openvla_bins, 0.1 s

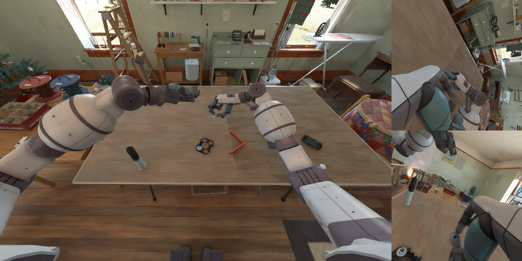R 112 -95 778, -42 61 67, -88 -46 -13, 4, tips 24 39 134, 27 72 136, 9 56 79. L 16 -145 510, 100 0 -1, -1 9 -100, 26, tips 24 -26 134, 25 -90 135, 9 -54 93. Base. Head 0 50. Camera 1493, 0 -64 -77

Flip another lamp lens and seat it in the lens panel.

127 141 133 131 130 114 0 128 128 128 128 128 128 128 128 128 128 128 128 128 128 128 55 128 128 128 128 128 128 128 128 128 128 128 128 128 128
